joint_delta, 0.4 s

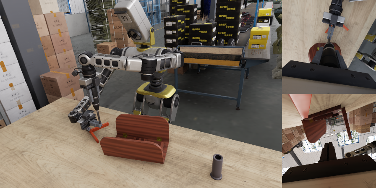R joints 34 24 -36 62 -51 75 -97, 491 -56 867, -3 100 0, -100 -3 0, 2. L joints 100 -1 -82 61 -85 101 -26, 490 -46 1040, 0 -1 -100, -100 -2 0, 37. Torso joints 384. Base. Camera 1087 664 1462, -74 -52 -43, -53 84 -10

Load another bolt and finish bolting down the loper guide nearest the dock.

R500500500500500500500515 L500500501499502501500463 B500500500
